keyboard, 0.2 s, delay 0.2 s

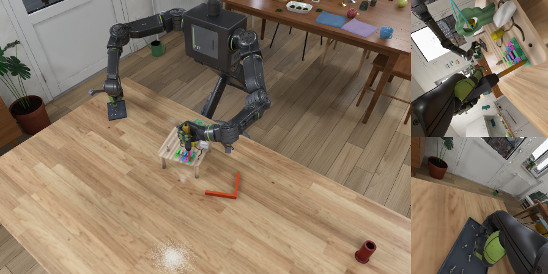R -513 1118 1352, 0 100 0, -27 0 96, 1, tips 18 35 106, 18 59 108, 6 43 74, -10 40 66, -21 39 59. L -134 901 850, -87 30 -38, 38 -8 -92, 0, tips 64 -97 78, 21 -35 79, 5 -29 62, -11 -28 58, -27 -37 67. Base. Camera 1890, -1 71 70, 100 2 0

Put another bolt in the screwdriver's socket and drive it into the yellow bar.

R> a1 f6 s1
